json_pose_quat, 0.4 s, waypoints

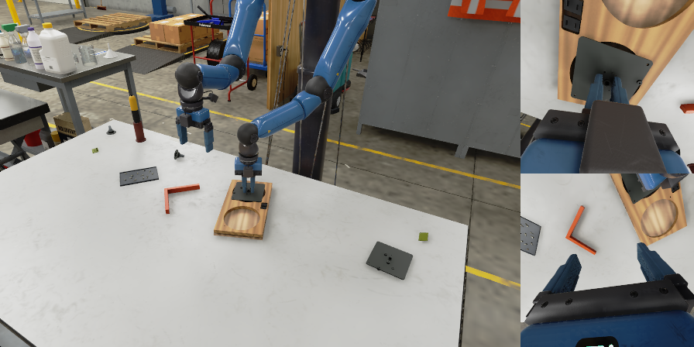R 632 -117 250, 0 0 -100, 0 100 0, 94. L 513 7 40, 0 -1 -100, 49 -87 1, 18. Base. Camera 1396 547 791, -73 -41 -55, -49 87 1
{"right": {"position": [0.632, -0.117, 0.250], "rotation": [0.000, 0.000, 1.000, -0.001], "gripper": 0.094}, "left": {"position": [0.513, 0.007, 0.040], "rotation": [0.004, 0.968, 0.251, -0.002], "gripper": 0.018}, "base": [0.000, 0.000, 0.000]}

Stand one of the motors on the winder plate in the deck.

{"right": {"position": [0.626, -0.125, 0.246], "rotation": [0.000, 0.009, 1.000, 0.000]}, "left": {"position": [0.512, 0.008, 0.046], "gripper": 0.021}}
